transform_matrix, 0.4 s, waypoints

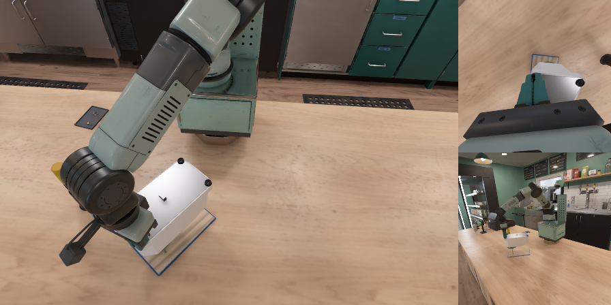R 537 -98 215, 0 0 -100, -34 -94 0, 6. Camera 726 97 756, -62 -5 -78, -8 100 1
matrix: 0.939 -0.345 0.002 0.537 -0.345 -0.939 -0.003 -0.098 0.003 0.003 -1.000 0.215; gripper: 0.006

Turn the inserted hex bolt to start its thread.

matrix: 0.941 -0.338 0.002 0.537 -0.338 -0.941 0.002 -0.097 0.001 -0.002 -1.000 0.217; gripper: 0.005
